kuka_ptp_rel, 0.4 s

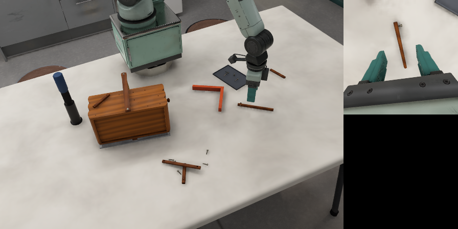R joints -35 58 -6 88 10 35 -25, 465 251 76, 0 1 -100, -75 66 1, 60. Camera 1240 -337 920, -67 22 -70, 39 92 -8

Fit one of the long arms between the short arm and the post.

PTP_REL {A1 0.13, A2 4.21, A3 0.33, A4 -3.24, A5 -0.30, A6 -0.97, A7 -0.11}
GRIP(19.1)
